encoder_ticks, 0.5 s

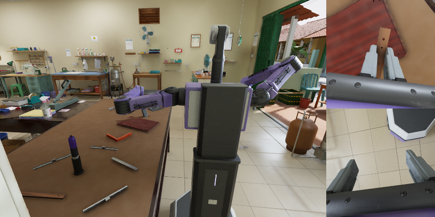R joints 155 46 13 112 -14 -100 56, 372 -330 176, -43 0 -90, 0 100 0, 94. L joints 102 119 78 124 63 101 -86, 317 472 113, 11 -18 -98, -86 -51 0, 18. Torso joints 683. Base. Camera -859 206 581, 94 10 -33, 10 -100 0
3809,2568,2192,3322,1891,907,2680,94,3204,3400,2937,3459,2763,3202,1074,18,683,0,0,2048

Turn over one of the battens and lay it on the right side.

3809,2568,2192,3322,1891,907,2680,94,3128,3378,2959,3441,2779,3235,656,0,683,0,0,2048
